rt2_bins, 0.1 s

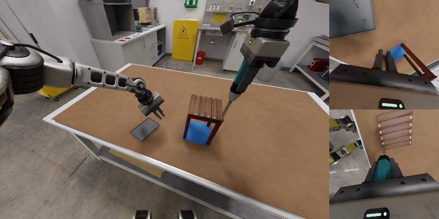R 408 -224 358, 0 0 -100, 96 -27 0, 34. L 510 19 110, 4 -46 -89, 51 -75 41, 11. Base. Head 0 44. Camera 122 0 530, 72 0 -70, 0 -100 0

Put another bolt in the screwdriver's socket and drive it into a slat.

0 128 128 128 128 128 128 252 130 133 122 141 131 135 231 128 128 128 128 128
